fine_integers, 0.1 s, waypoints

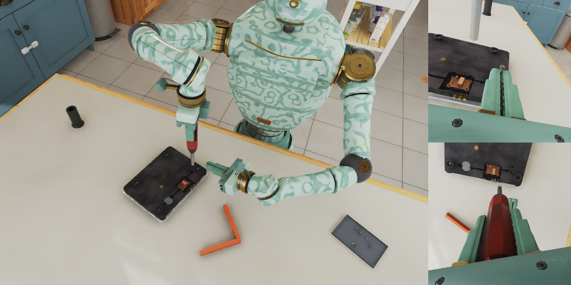R 538 -141 1055, 0 0 -100, -98 -18 0, 30. L 506 -93 873, -19 -95 -25, -98 20 -1, 2. Base. Camera 1017 98 1671, -59 -21 -78, -39 92 4
53775,-14083,105492,24091,-20142,47,2955,50613,-9325,87268,12158,-14999,9571,208,0,0,0

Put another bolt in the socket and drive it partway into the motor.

49279,-5831,106660,24002,-20249,-36,1965,48646,-3302,87350,11149,-13942,10207,411,-4,45,1
